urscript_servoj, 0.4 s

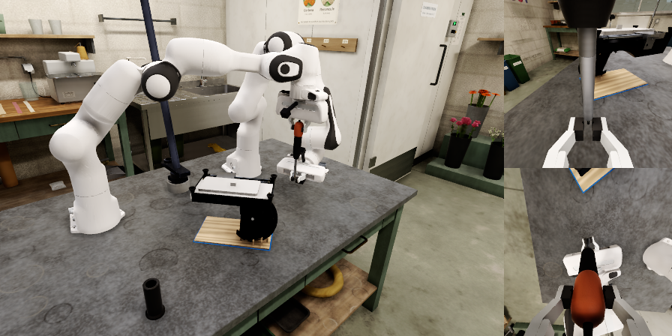R joints 58 42 4 55 -4 85 -36, 439 283 340, 0 -4 -100, -99 -13 0, 34. L joints -22 17 2 153 89 81 9, 436 291 128, 34 -93 -15, -94 -34 -1, 10. Camera 1133 -550 649, -69 60 -41, 65 76 2
servoj([1.0076, 0.7340, 0.0654, 0.9570, -0.0672, 1.4756, -0.6359]) # right
rq_move(146) # right
servoj([-0.3848, 0.3050, 0.0386, 2.6782, 1.5487, 1.4096, 0.1547]) # left
rq_move(224) # left

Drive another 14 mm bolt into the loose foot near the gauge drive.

servoj([1.0079, 0.7361, 0.0655, 0.9448, -0.0674, 1.4851, -0.6361]) # right
rq_move(255) # right
